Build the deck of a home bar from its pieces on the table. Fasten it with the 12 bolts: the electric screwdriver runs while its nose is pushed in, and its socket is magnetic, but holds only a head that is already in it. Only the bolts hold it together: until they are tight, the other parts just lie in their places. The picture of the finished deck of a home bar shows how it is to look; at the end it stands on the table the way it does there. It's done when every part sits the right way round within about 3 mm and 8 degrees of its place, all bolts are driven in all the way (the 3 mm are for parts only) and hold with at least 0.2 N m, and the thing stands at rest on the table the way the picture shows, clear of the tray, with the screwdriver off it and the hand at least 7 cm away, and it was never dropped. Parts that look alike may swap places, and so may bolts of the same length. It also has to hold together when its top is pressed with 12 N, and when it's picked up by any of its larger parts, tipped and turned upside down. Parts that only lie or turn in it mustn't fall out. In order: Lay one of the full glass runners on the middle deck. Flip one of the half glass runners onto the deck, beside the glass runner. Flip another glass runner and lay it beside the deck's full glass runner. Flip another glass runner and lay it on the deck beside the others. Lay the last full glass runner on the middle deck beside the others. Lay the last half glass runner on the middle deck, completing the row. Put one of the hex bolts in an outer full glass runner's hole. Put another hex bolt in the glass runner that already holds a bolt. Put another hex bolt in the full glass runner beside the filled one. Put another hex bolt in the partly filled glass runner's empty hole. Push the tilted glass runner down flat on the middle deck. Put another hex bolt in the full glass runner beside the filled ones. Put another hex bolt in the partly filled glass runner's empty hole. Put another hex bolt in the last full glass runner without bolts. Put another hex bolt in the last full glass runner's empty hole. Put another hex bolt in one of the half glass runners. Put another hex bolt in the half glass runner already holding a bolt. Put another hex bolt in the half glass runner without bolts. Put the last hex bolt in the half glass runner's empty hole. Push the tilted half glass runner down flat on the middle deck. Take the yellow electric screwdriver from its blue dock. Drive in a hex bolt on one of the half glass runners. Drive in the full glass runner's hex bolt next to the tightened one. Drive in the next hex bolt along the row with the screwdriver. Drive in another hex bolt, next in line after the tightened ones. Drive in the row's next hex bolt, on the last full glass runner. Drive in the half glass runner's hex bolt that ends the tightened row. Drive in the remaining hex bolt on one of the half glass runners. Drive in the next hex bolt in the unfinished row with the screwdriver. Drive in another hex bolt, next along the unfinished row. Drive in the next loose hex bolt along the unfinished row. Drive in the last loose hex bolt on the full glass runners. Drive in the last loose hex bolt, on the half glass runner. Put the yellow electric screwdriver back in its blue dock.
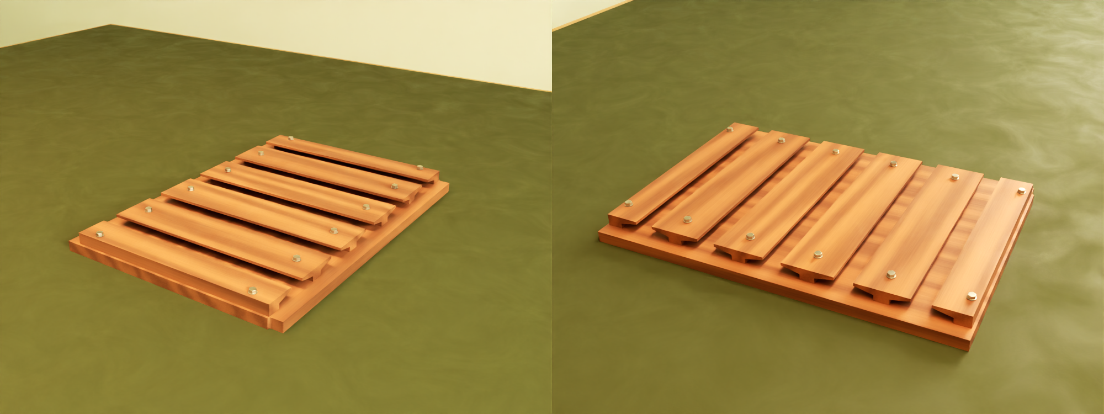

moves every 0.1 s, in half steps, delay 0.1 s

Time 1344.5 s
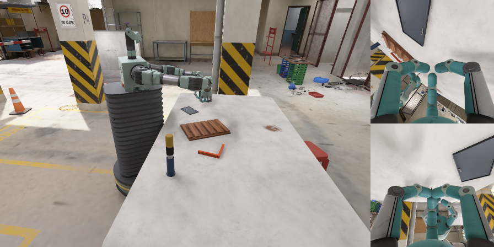C527 R544648639496587550410475537000t500491632i507503630m493503630e515582548 L535652662500576435507565576012t500514632i512493633m488493632e464599714

R529500425486500499500 L447526408581570475500
R529500425486500499500 L445528408583572473500
R529500423486500499500 L451530416575564477500
R527500423486500499500 L457532430565554480500
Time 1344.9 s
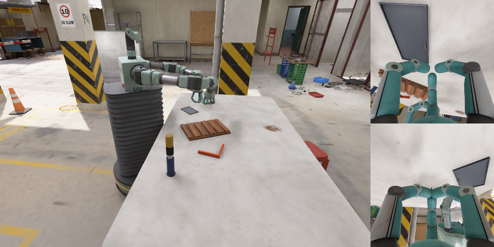C527 R549649627496590544410477538000t500491632i507503630m493503630e514580543 L527657650495596472542528586012t500514632i512493633m488493632e470590706

R527498423484500497500i496499498 L466536449547540486500
R527498425484500497500 L475538467530526489500
R527498423484500497500 L485538483516514495500
R525502423486500499500 L492534492
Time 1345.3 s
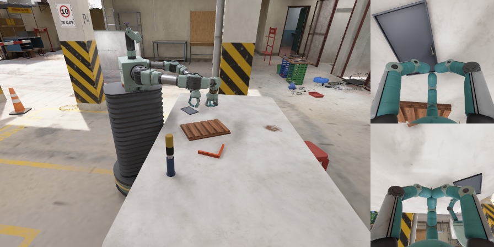C527 R553649615497593537410481540000t500491632i507503631m493503631e512578540 L523663642499600497561503579012t500514632i512493633m488493632e475585693

R527502423486500499500 L494528496
R527502423486500499500 L496520498
R529502421486500497500
R529502423486500497500m503498497
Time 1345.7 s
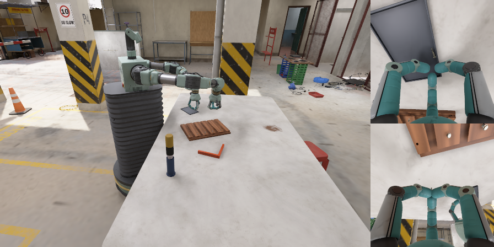C527 R558650603497595530410484541000t500491632i507503631m493503631e511577536 L522668642499600499563501578012t500514632i512493633m488493632e475588690

R529502423486500497500
R529502423486500499500
R527502423484500499500
R527500425486500499500i497500498
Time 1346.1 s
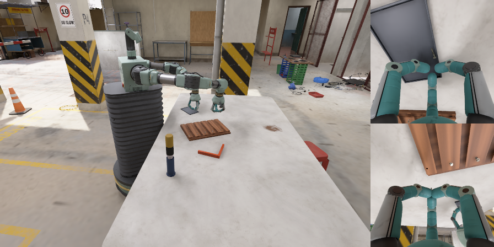C527 R562651591497597524410487542000t500491632i507503631m493503631e510576534 L522668642499600499563501578012t500514632i512493633m488493632e475589690

R527500423484500497500
R527500421486500497500
R527500421486500497500
R527500421486500499500
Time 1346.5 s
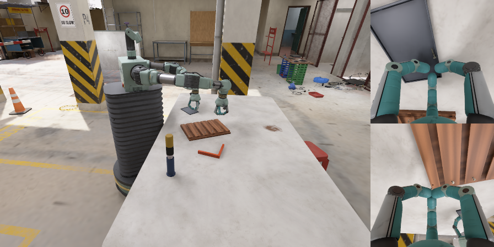C527 R567652579498599516410491543000t500491632i507503630m493503631e510575533 L522668642499600499562501578012t500514632i512493633m488493632e475589690

R525502423486500499500m503499498
R525504427486500499500
R523508431486500497500
R520512437486500497500
